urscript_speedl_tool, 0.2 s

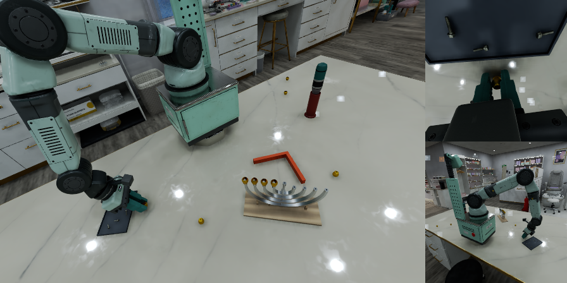R -322 552 317, 39 92 8, -20 0 98, 17. Camera 1330, -10 68 72, 99 15 0

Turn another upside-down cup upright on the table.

speedl(in_tool([0.002, 0.000, 0.000, 0.01, -0.01, -0.01]), a=5)
rq_move(182)
